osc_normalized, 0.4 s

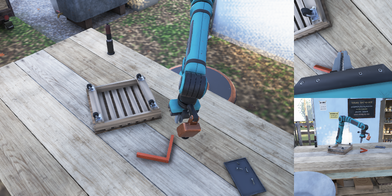R 662 344 102, -4 -22 -97, -84 54 -9, 6. Base. Camera 1260 757 889, -52 -52 -68, -69 72 -1

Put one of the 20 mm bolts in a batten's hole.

[-0.025, -0.469, 0.074, -0.304, 0.284, 0.066, 0.94, 0.000, 0.000, 0.000]
